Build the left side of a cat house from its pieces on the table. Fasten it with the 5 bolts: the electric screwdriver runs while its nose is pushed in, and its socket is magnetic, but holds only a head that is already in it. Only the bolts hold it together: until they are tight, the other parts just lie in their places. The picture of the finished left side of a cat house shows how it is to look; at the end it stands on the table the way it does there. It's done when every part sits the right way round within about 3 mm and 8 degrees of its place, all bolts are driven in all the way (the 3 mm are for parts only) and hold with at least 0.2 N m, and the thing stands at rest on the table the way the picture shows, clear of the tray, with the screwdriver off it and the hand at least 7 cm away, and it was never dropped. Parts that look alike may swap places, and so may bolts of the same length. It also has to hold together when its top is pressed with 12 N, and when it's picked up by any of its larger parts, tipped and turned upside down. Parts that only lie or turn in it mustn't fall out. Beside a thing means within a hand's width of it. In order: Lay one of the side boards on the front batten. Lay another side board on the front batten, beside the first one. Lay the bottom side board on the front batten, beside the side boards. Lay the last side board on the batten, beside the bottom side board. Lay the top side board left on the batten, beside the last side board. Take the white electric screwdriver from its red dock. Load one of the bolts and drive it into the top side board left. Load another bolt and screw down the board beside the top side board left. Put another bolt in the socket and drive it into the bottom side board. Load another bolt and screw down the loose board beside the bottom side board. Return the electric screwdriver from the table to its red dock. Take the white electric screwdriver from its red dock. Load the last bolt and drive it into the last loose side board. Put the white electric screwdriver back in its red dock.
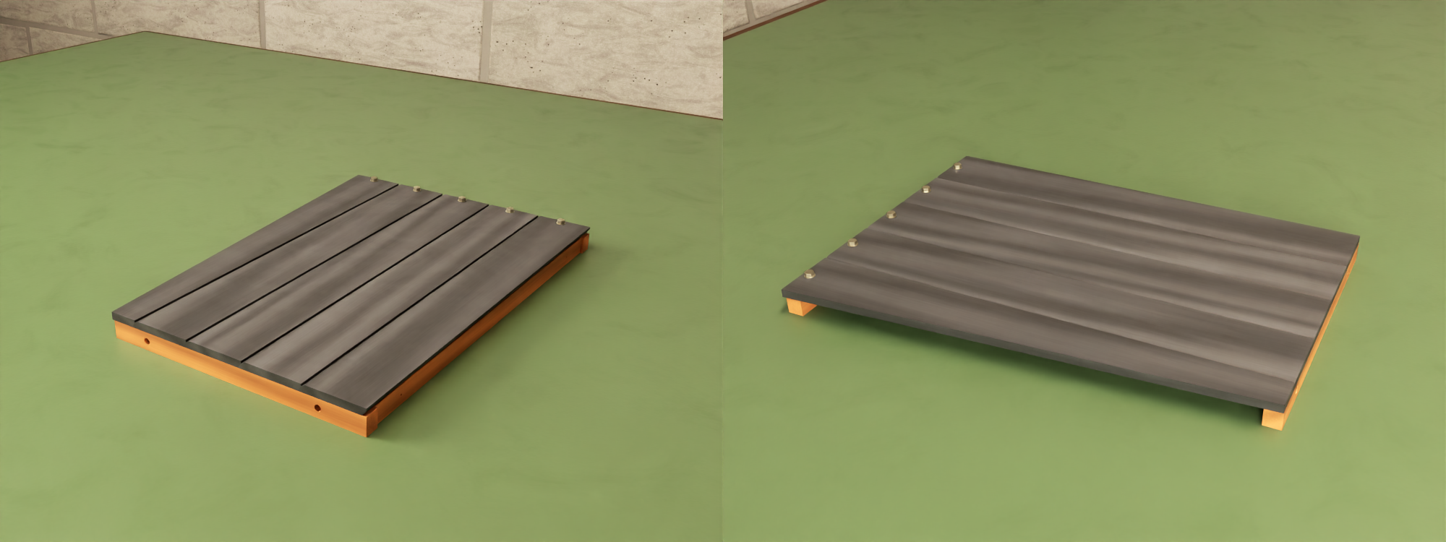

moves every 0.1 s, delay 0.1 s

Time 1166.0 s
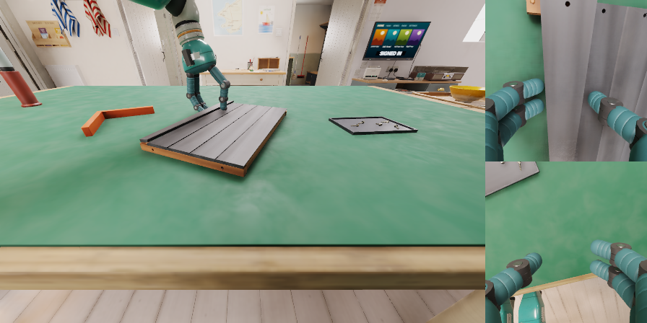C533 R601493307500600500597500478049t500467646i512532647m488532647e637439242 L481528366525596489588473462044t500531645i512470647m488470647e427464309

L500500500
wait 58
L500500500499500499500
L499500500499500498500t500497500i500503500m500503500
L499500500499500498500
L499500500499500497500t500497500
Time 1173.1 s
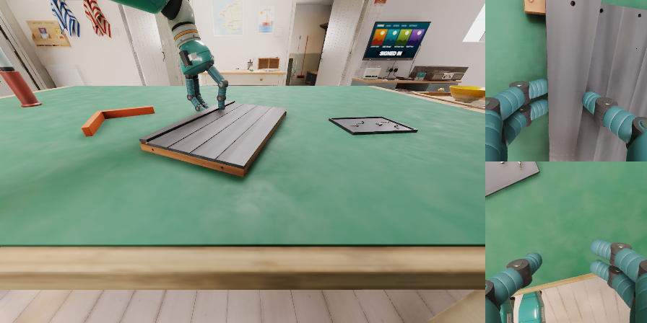C533 R601493307500600500597500478049t500467646i512532647m488532647e637439242 L481527366532594486586465463030t500524645i512477646m488477646e426466309

Lt500502501i500499501m500499501
hold
hold
Lt500501500i500499500
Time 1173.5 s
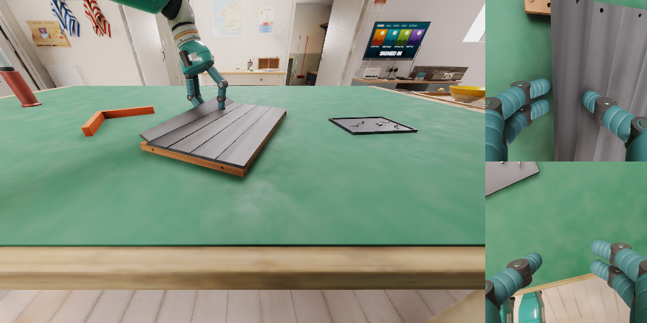C533 R601493307500600500597500478049t500467646i512532647m488532647e637439242 L481527366531594486586466463033t500525646i512476647m488475647e426466309

hold
hold
hold
hold
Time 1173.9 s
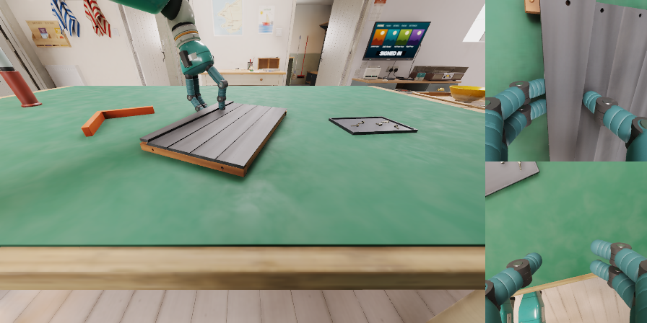C533 R601493307500600500597500478049t500467646i512532647m488532647e637439242 L481527366531594486586466463033t500526646i512475647m488475647e426466309

hold
hold
hold
hold
hold
